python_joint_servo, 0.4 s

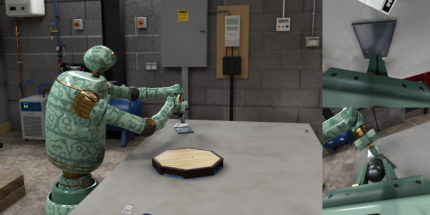R joints 77 -12 -61 67 73 -45 2, 580 282 915, 25 90 -36, 95 -30 -7, 36. L joints 80 57 -57 61 135 -102 111, 612 422 817, 14 -50 -86, 97 -10 21, 2. Torso joints 184. Base. Camera 417 -1952 1373, 3 98 -19, 100 -3 -2
right.servo_j([1.341, -0.214, -1.060, 1.167, 1.281, -0.781, 0.031])
right.gripper.move(0.036)
left.servo_j([1.398, 1.001, -0.993, 1.061, 2.348, -1.789, 1.940])
left.gripper.move(0.002)
torso.move(0.184)
base.move(0.000, 0.000, 0.000)

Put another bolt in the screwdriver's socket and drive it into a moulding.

right.servo_j([1.338, -0.219, -1.062, 1.160, 1.263, -0.770, 0.034])
right.gripper.move(0.026)
left.servo_j([1.399, 0.988, -0.990, 1.029, 2.355, -1.795, 1.919])
left.gripper.move(0.000)
